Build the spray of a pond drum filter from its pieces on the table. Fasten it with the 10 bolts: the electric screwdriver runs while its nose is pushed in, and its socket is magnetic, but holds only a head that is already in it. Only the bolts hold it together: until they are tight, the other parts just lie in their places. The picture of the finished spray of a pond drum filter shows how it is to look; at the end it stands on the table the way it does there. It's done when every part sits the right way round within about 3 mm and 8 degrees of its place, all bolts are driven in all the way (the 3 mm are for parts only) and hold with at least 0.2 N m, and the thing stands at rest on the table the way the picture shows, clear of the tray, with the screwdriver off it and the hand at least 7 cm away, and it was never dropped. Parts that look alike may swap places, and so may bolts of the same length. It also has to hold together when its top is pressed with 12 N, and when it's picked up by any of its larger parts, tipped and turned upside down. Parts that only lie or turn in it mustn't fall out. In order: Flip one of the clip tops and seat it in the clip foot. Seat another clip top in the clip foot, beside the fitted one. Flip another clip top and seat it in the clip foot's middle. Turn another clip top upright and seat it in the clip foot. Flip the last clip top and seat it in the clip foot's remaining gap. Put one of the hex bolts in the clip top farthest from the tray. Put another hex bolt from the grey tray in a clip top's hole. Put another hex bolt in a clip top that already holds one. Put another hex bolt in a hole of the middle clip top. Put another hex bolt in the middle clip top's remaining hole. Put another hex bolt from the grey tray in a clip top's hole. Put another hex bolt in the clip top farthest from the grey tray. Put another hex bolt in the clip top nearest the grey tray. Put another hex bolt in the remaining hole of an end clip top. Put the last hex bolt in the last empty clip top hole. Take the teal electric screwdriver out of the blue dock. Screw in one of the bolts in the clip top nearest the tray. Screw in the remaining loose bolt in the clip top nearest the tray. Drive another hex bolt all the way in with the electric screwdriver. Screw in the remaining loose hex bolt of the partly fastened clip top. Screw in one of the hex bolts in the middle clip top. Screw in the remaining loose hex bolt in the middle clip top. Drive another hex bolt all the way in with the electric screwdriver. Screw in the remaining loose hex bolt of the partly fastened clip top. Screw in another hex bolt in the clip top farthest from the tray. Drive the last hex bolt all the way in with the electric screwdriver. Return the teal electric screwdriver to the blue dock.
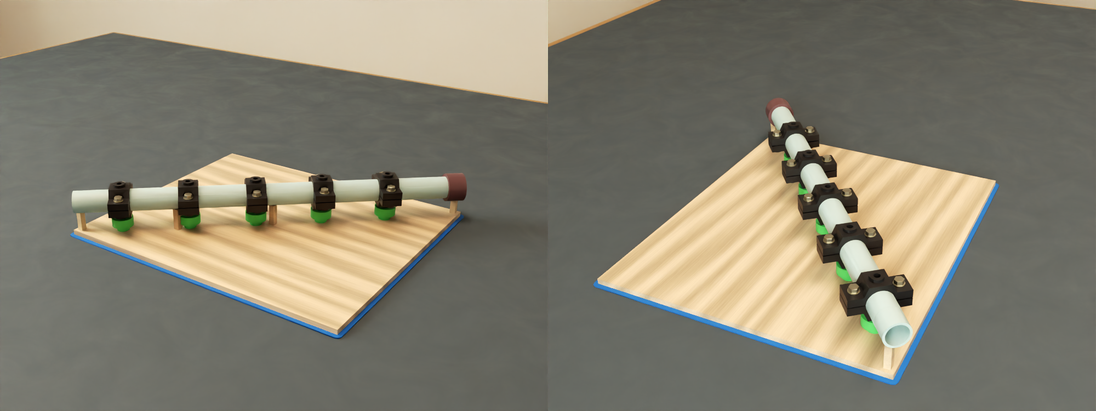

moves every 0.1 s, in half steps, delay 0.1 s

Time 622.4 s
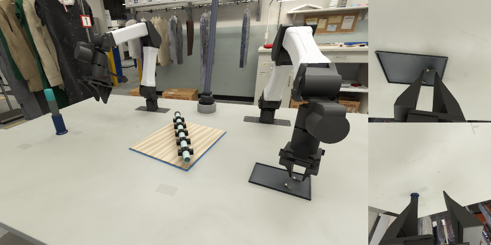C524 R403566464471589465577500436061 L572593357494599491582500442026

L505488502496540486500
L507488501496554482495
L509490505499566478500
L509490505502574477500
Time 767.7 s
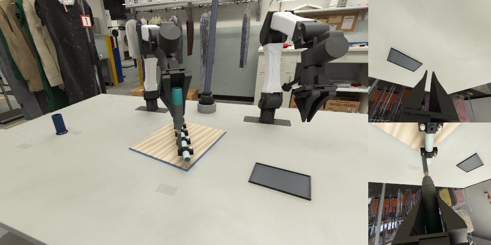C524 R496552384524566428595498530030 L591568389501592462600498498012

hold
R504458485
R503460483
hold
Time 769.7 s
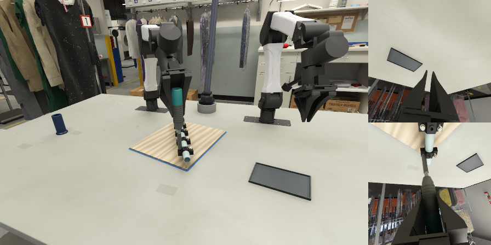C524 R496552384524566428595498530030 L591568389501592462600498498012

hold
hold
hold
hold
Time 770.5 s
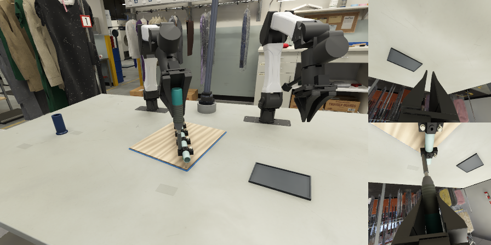C524 R496552384524566428595498530030 L591568389501592462600498498012

hold
hold
hold
R504464485487500495500
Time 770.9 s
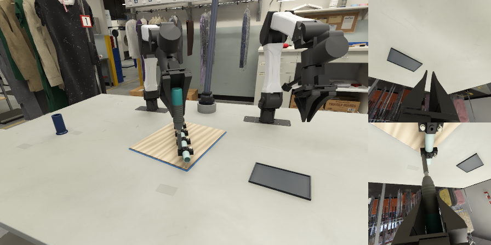C524 R496552384524566428595498530030 L591568389501592462600498498012

R501476488492500497500
R496492495499500498500
R496514506505500502500
R492540517513500505500
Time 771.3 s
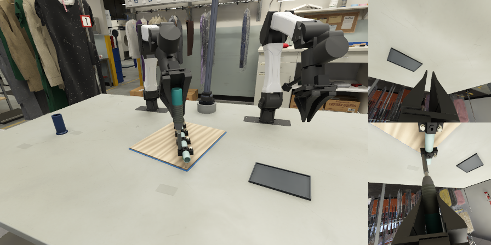C524 R496552384524566429595498530030 L591568389501592462600498498012

R485566529524500509500
R484594545535500512500
R477618559544500515500
R470634567551502518500
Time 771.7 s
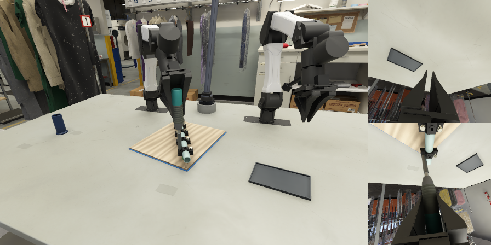C524 R496553384524567429595498530030 L591568389501592462600498498012

R473640574555500518500
R469646579558502519500
R469652585560500520500
R465658589563500521500
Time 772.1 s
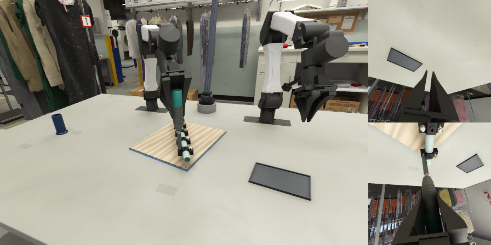C524 R496555384524567430595497530030 L591568389501592462600498498012

R465664596567500524500
R463670601569502525500
R457676606572502526500
R454680610574502527500
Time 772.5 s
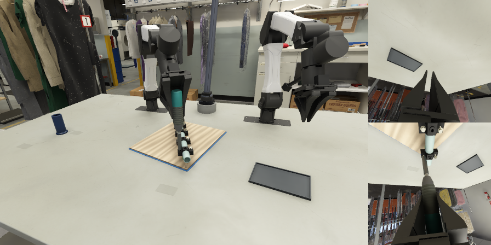C524 R496555384524568430595498530030 L591568389501592462600498498012

R458684613
R459684614
R459686614
R453686612577502528500
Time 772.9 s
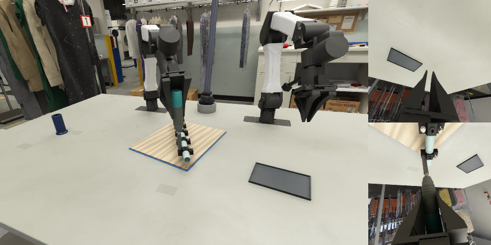C524 R496555384524567430595497530030 L591568389501592462600498498012

hold
hold
R458684613
hold
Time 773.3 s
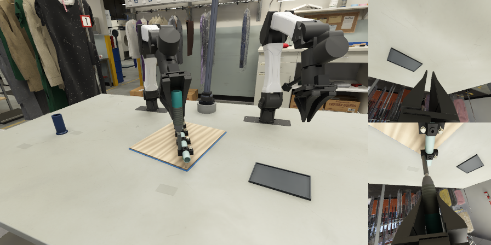C524 R495556384524567430595497530030 L591568389501592462600498498012

R458684613
hold
R456684613
R456684613
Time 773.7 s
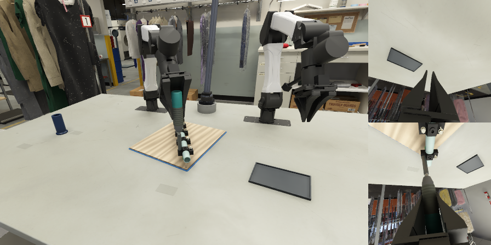C524 R496556384524567430595497530030 L591568389501592462600498498012

hold
hold
hold
R457684615
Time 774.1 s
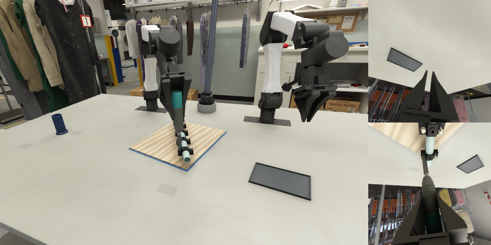C524 R495556384524567430595497530030 L591568389501592462600498498012

hold
R454684614
hold
hold
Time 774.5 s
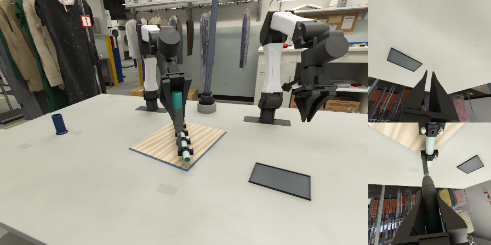C524 R496556384524567430595497530030 L591568389501592462600498498012

hold
hold
hold
hold
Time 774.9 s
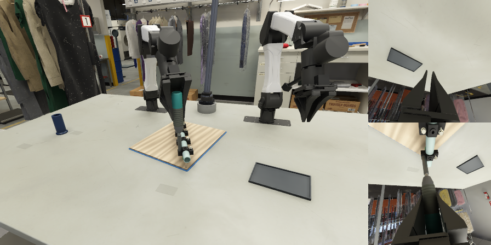C524 R496556384524567430595498531030 L591568389501592462600498498012

hold
hold
hold
hold
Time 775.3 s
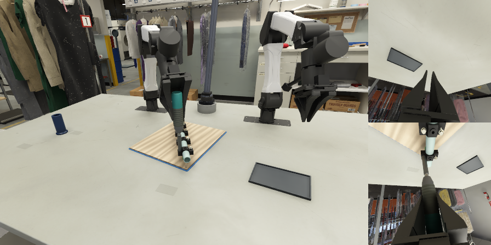C524 R496556384524567430595498531030 L591568389501592462600498498012

hold
hold
hold
R460664603569502525500
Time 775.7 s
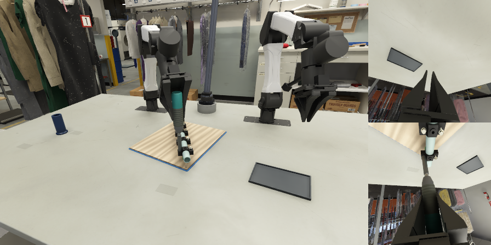C524 R496556384524567430595498531030 L591568389501592462600498498012

R468632577555502518500
R476594553540502514500
R484556532524502509500
R491522513511502504500
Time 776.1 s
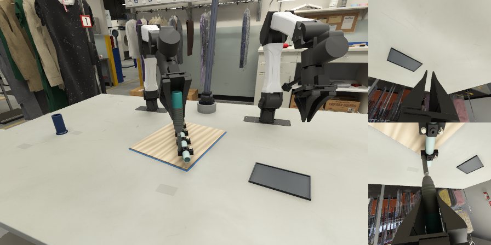C524 R495555384525566429595498531030 L591568389501592462600498498012

R496492497500502500500
R502462486489502496500
R505436478481502493500
R502416472477502493500
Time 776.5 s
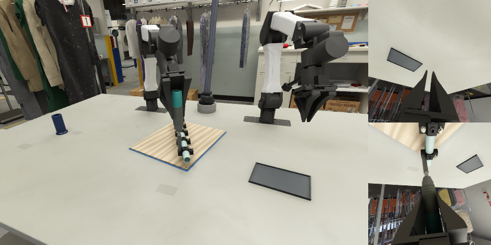C524 R496553384525565429595498531030 L591568389501592462600498498012

R506412475
R503424479481502493500
R499450487489502496500
R503466492495502498500
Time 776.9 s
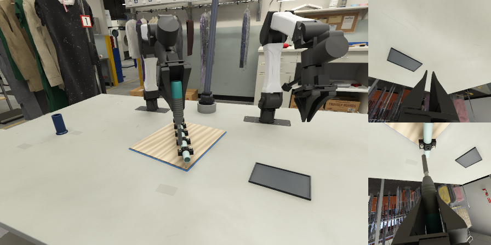C524 R496547383525563426595498530030 L591568389501592462600498498012

hold
R499466485
hold
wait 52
R508460485487506495500
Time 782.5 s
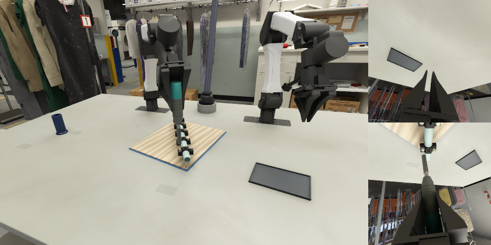C524 R495547384524566429595498530030 L591568389501592462600498498012

R520460486489514494500
R526458485488524493500
R533458485488530493500
R533460485488532493500
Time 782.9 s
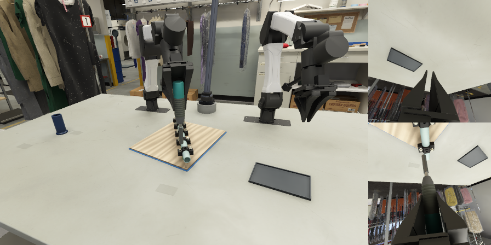C524 R498547384516566427598497519030 L591568389501592462600498498012

R530464484488528493500
R523466487485518492500
R516466488486510493500
R514468487
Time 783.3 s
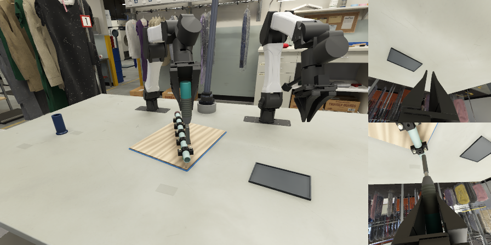C524 R503548384506566425600495503030 L591568389501592462600498498012

R512466488
R510464489484502494500
R507464488
hold
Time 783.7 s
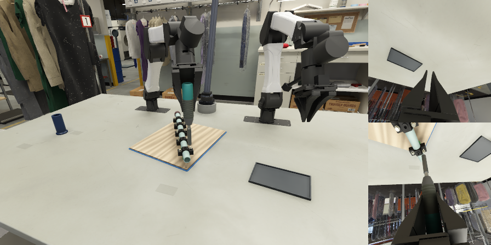C524 R504549384505566425600495502030 L591568389501592462600498498012

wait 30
R505458487
R506460489
R510460489
R506460489
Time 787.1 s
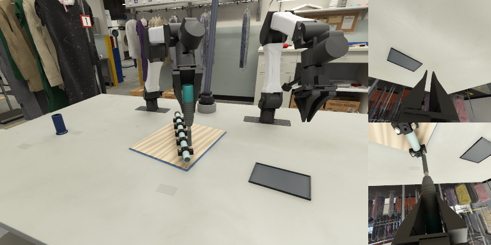C524 R504550384505567425600496502030 L591568389501592462600498498012

R506458489
R506460489
R505460487
R505460487
